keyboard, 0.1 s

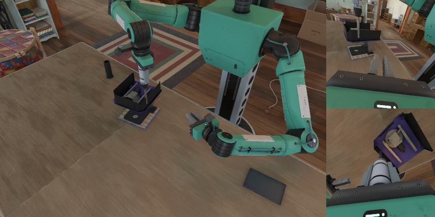R -91 594 789, 0 100 0, -48 1 88, 36. L 105 707 671, -47 16 86, 88 0 48, 12. Base. Camera 883, -1 70 71, 100 2 0

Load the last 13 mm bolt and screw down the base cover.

R> d1 f2 w1 x10
